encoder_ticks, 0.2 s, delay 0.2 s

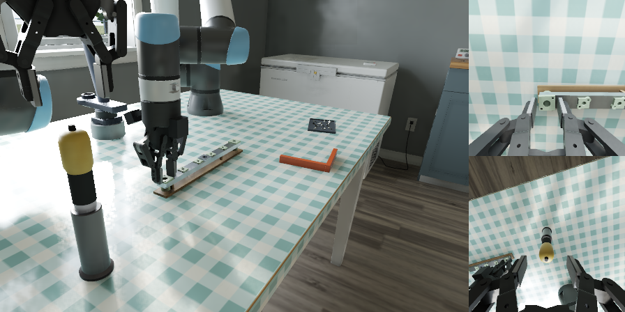R joints -14 -8 108 100 90 1, 508 -393 276, -1 0 -100, -26 -97 0, 63. L joints 48 34 91 125 89 49, 403 -161 55, 0 -2 -100, -3 100 -2, 33. Camera 843 -585 342, -49 78 -39, 84 54 3
1890,1960,3273,3181,3073,2063,63,2591,2430,3084,3473,3066,2608,33

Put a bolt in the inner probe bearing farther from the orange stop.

1891,1960,3272,3180,3073,2063,63,2591,2426,3081,3466,3066,2608,34
